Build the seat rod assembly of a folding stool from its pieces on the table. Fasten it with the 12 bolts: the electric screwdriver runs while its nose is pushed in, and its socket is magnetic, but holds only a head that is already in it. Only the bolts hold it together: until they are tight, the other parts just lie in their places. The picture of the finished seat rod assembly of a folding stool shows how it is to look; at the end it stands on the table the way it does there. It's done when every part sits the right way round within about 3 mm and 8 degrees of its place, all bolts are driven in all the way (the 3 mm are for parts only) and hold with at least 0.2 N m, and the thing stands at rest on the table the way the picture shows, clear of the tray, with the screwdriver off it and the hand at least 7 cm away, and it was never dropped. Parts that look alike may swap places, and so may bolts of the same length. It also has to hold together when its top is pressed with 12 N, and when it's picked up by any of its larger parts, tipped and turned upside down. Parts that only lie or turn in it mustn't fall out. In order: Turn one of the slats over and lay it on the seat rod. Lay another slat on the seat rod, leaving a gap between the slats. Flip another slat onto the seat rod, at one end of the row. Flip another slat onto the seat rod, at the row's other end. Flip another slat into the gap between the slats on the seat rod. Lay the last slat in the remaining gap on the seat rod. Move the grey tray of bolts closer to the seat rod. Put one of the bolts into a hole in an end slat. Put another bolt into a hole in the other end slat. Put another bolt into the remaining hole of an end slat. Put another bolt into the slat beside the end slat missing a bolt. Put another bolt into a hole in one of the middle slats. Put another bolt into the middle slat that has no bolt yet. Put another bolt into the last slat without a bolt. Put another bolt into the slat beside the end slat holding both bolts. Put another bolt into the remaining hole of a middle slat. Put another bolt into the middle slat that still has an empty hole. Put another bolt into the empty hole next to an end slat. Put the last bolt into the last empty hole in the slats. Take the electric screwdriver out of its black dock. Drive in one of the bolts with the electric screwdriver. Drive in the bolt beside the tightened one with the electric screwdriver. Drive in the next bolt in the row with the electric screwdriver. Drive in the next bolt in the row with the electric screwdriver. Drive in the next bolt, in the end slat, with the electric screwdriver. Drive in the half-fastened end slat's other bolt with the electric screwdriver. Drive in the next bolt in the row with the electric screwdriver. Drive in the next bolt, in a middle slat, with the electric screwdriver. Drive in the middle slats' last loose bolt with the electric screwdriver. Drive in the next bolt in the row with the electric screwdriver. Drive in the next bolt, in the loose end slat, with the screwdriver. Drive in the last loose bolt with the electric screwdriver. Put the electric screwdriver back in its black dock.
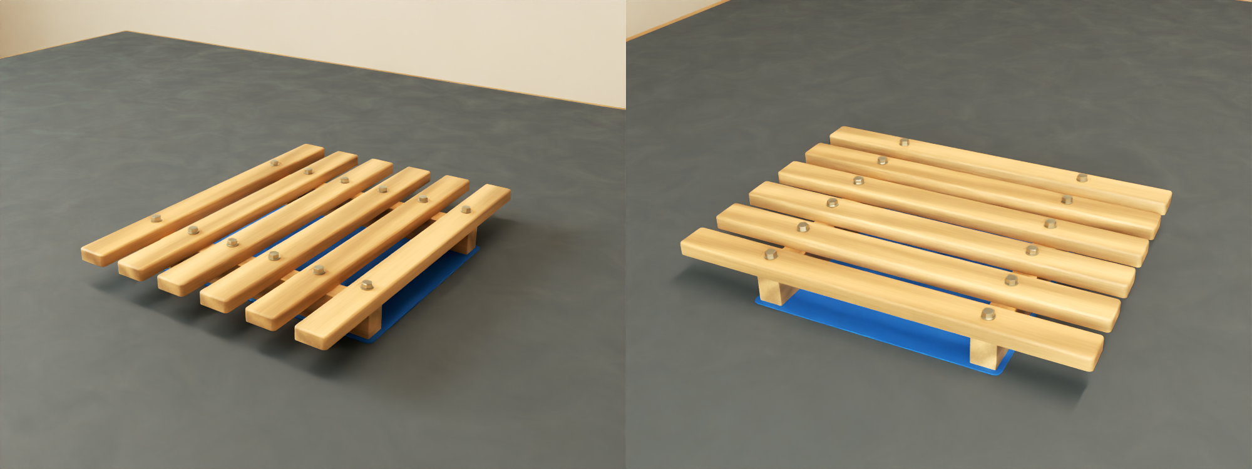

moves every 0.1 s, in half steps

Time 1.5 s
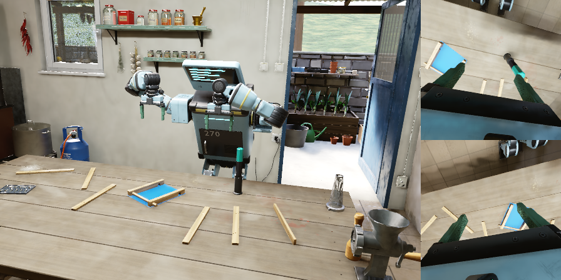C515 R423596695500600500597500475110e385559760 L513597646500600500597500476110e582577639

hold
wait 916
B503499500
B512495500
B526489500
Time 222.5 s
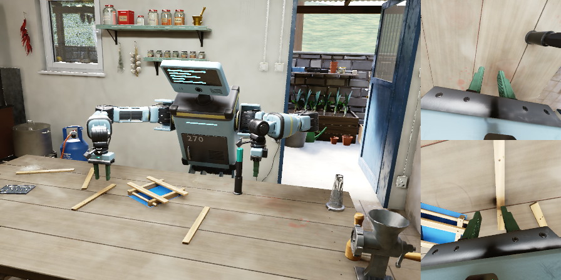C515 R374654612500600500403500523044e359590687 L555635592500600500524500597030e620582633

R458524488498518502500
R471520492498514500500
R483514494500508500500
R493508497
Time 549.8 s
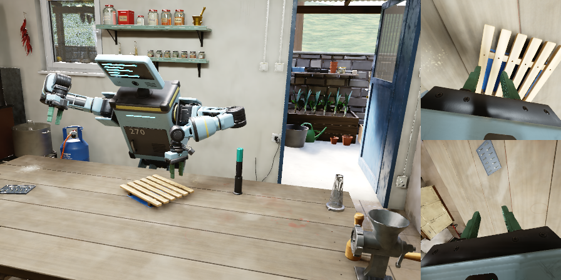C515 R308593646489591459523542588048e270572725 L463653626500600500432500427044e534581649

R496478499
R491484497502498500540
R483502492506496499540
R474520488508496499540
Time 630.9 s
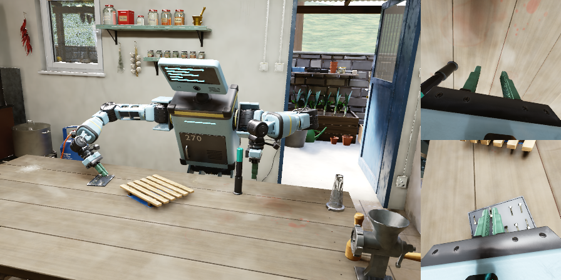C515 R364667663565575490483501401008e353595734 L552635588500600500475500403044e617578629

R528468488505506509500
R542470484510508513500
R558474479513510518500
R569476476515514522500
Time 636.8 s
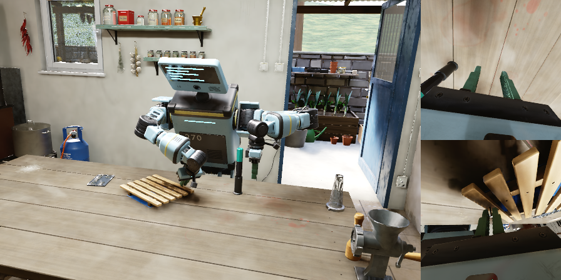C515 R470663626467577555413498451008e426593632 L552635588500600500475500403044e617577629

hold
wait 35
R500502500
R502500498
R504500497
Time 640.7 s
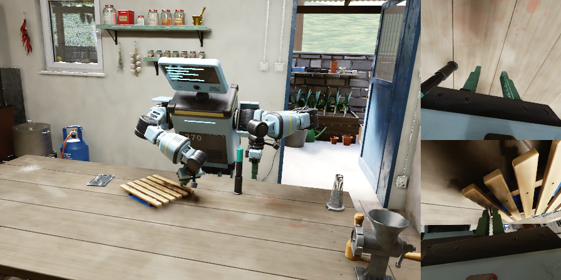C515 R470663626467577555413498451008e426593632 L552635588500600500475500403044e617577629

R502502498
hold
hold
R502504500
hold
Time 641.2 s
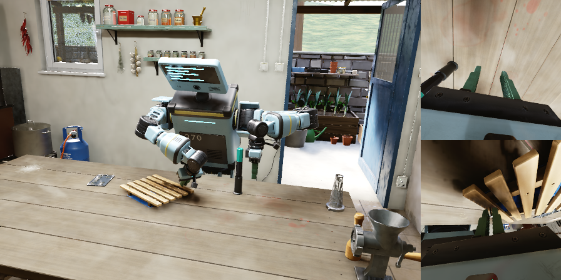C515 R470663626467577555413498451008e426593632 L552635588500600500475500403044e617577629

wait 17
R500500498
R500502498
R500504498
R500506500
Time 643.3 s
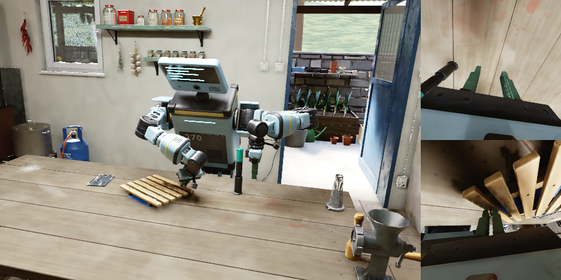C515 R470664625467577555413498451008e426594632 L552635588500600500475500403044e617577629

hold
R500502500
hold
hold
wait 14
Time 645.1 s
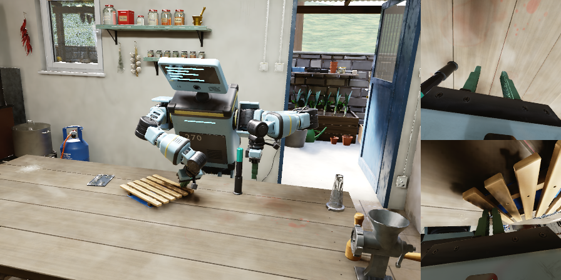C515 R470664625467577555413498451008e426594632 L552635588500600500475500403044e617577629

R500500500500500500514
R500500500500500500506
hold
hold
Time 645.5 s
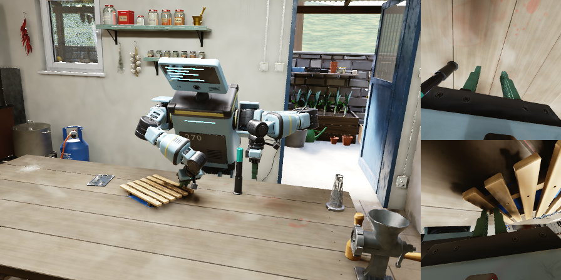C515 R470664625467577555413498451014e426594632 L552635588500600500475500403044e617577629

hold
hold
hold
hold
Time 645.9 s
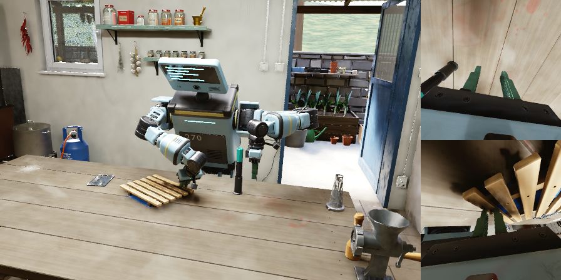C515 R470664625467577555413498451014e426594632 L552635588500600500475500403044e617577629

hold
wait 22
R500498500
R500494500
R500488498
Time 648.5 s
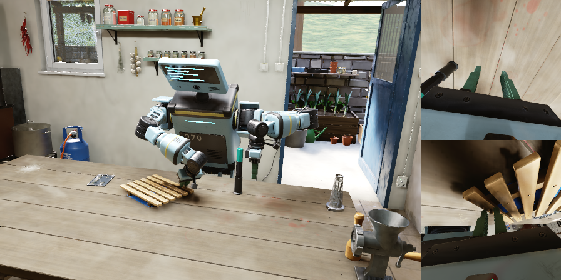C515 R470664626467577555413498451014e426594632 L552635588500600500475500403044e617577629

R500484498
R490480501499498496500e486478500
R479478507497496492500
R466480513492494489500
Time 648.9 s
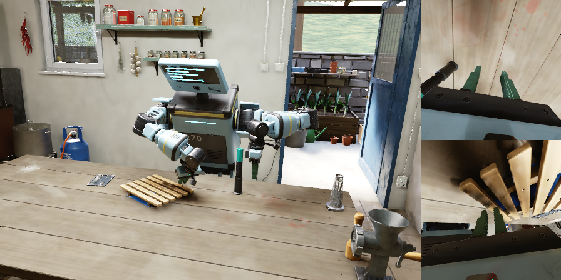C515 R468660626469579553414500449014e422590632 L552636588500600500475501403044e617577629

R452482517490490485500
R436486522487488480500
R425488525484486476500
R415492529484484474500
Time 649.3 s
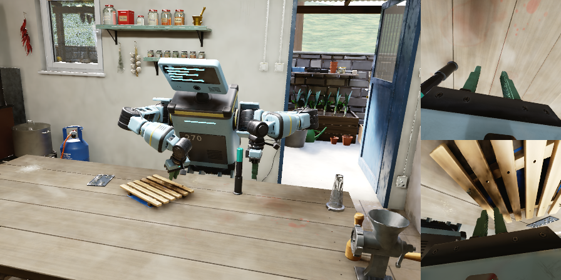C515 R455656631477588542419507441014e401583638 L552635588500600500475500403044e617577629

R414494531484484472500
R414494531484484472500
R416494531484484474500e389494595
R418496532484484474500
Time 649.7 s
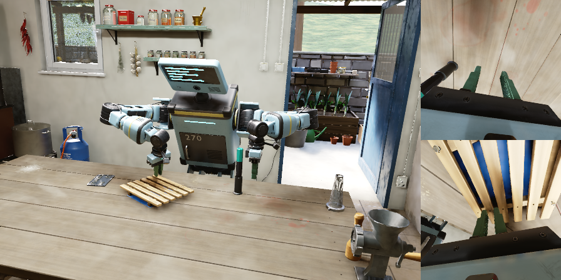C515 R436655637492596528430514430014e375582657 L552635588500600500475500403044e617577629

R418498532484484474500
R418498532484486474500
R416498533484486474500
R416498531484484472500
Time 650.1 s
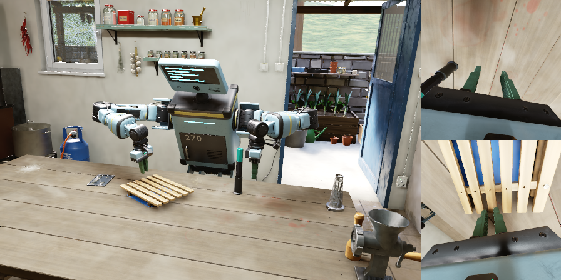C515 R417655645509598515442518420014e355586686 L552635588500600500475500403044e617577629

R416500531482484472500
R416504535482484474500
R416504535484484474500
R416504535484484474500
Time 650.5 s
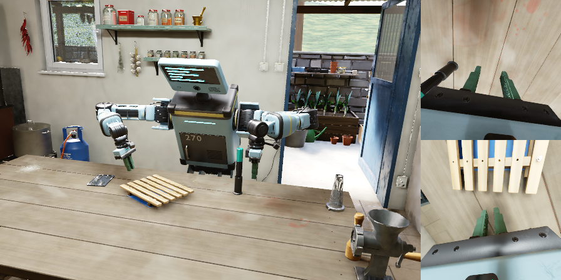C515 R398655652529596504456517412014e350592719 L552635588500600500475500403044e617577629

R416504535484484474500
R416506535482482472500
R416508535482482472500e515516562
R418510532482484474500
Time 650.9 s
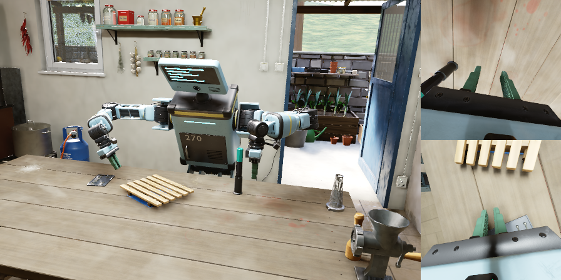C515 R380656660548588497471512405014e354595738 L552635588500600500475500403044e617578629

R422510532484484474500
R426512531484484476500
R429518529485486478500
R441520523487488482500
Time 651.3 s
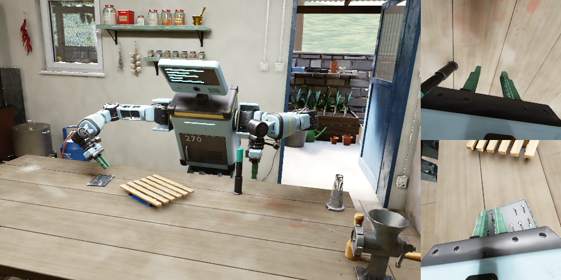C515 R363659667565576492483504402014e354595740 L552635588500600500475500403044e617578629

R456524519490490485500
R472522512495492491500
R483518507497496494500
R492514503
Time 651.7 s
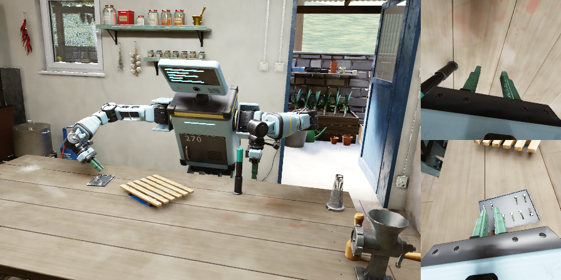C515 R356664670572569492489500401014e353596735 L552635588500600500475500403044e617578629

R498510502
R498506500
hold
hold
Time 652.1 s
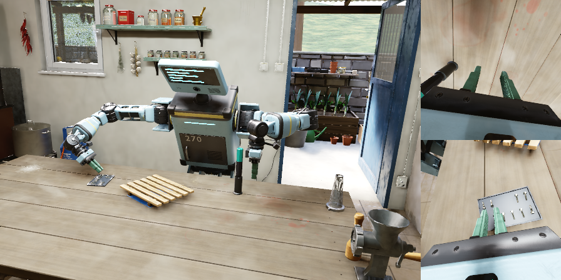C515 R355665670571570492489500401014e353596735 L552635588500600500475500403044e617578629

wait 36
R502502500
R508504499500498500500
R514508498
R519516495500498500500
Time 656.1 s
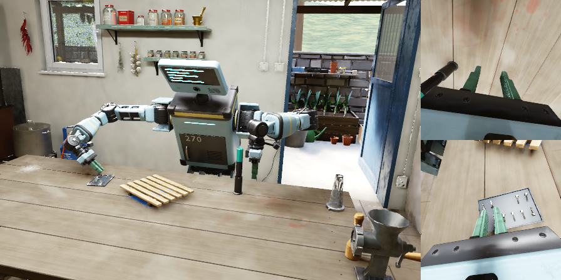C515 R357666670572570493490500401014e353596735 L552635588500600500475500403044e617578629

R525522494500498500500
R525522494500498500500
R524520496500498500500
R516516498
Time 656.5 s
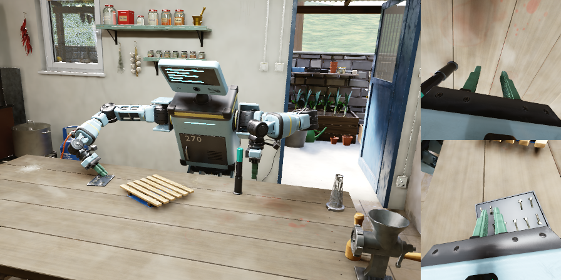C515 R362671669572570494491500400014e352596733 L552635588500600500475500403044e617578629

R510512499
R506510499
hold
R500502500
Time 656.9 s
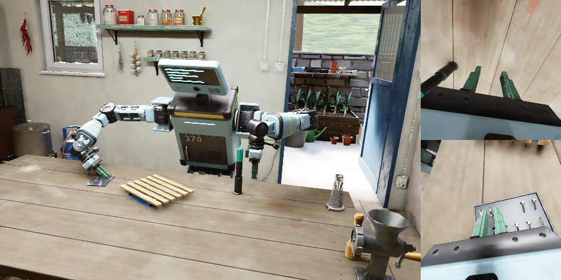C515 R364673669572569494492500400014e352596733 L552635588500600500475500403044e617578629

R500502500500500500486
hold
hold
hold
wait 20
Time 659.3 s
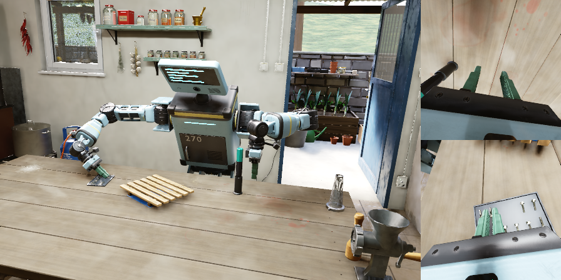C515 R364673669572569494492500400008e352596733 L552635588500600500475500403044e617578629

R500496502
R500490502
R500482502
R502474500
